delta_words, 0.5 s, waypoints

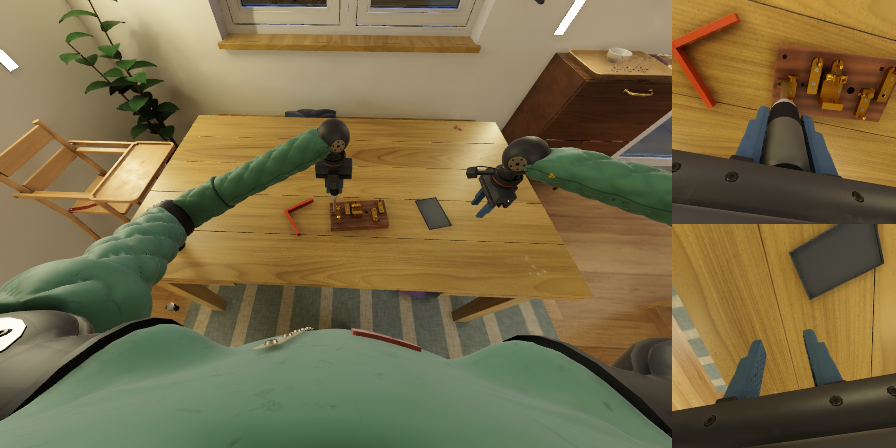R 452 575 428, 0 100 0, 4 0 100, 40. L -7 584 516, 0 100 0, 100 0 -5, 31. Camera 764, 0 84 54, 100 0 0

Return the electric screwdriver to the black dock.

R right 0 L down 3 close 11
